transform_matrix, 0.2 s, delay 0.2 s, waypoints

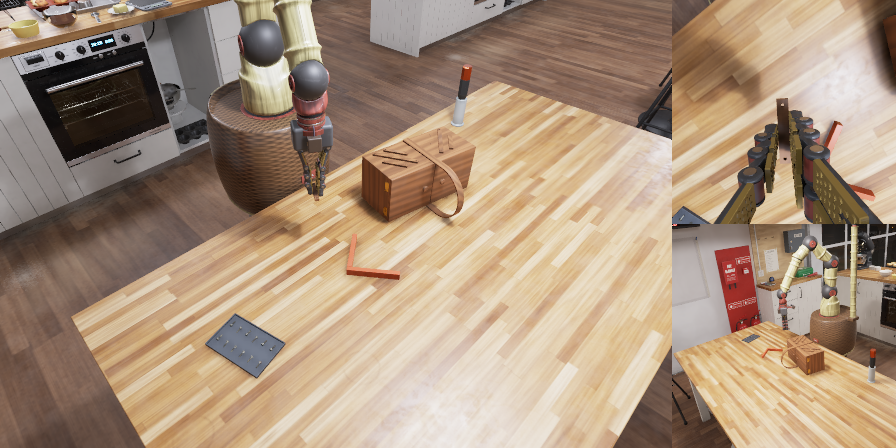R 399 -138 923, 0 -1 -100, 52 85 -1, 10. Base. Camera 1090 -684 1587, -55 49 -67, 68 73 -2
matrix: -0.853 0.521 -0.005 0.399 0.521 0.853 -0.015 -0.138 -0.004 -0.015 -1.000 0.923; gripper: 0.010
base: 0.000 0.000 0.000

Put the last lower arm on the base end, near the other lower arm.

matrix: -0.809 0.587 -0.008 0.421 0.587 0.809 -0.002 -0.040 0.006 -0.006 -1.000 0.947; gripper: 0.000
base: 0.000 -0.001 0.000
